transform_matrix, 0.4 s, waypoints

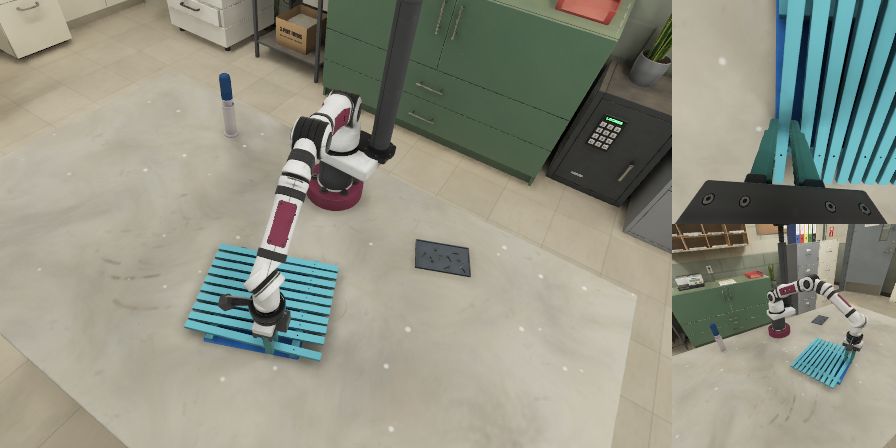R 503 163 26, -1 3 -100, -94 -34 0, 17. Camera 809 435 902, -59 -30 -75, -54 84 9
matrix: 0.344 -0.939 -0.008 0.503 -0.938 -0.344 0.025 0.163 -0.027 -0.001 -1.000 0.026; gripper: 0.017

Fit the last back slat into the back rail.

matrix: 0.340 -0.940 -0.012 0.505 -0.940 -0.340 0.032 0.164 -0.034 0.000 -0.999 0.025; gripper: 0.000
